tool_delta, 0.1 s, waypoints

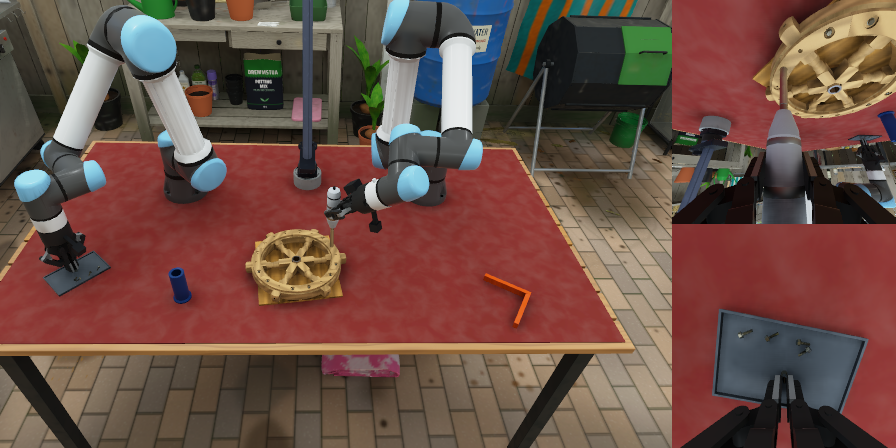R -709 972 923, 0 100 1, -50 1 -87, 5. L 30 813 1005, -63 65 42, -56 -1 -83, 37. Camera 1001, 2 65 76, 100 -4 0

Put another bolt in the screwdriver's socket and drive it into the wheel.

R499499500500500500502 L501501501500500500490
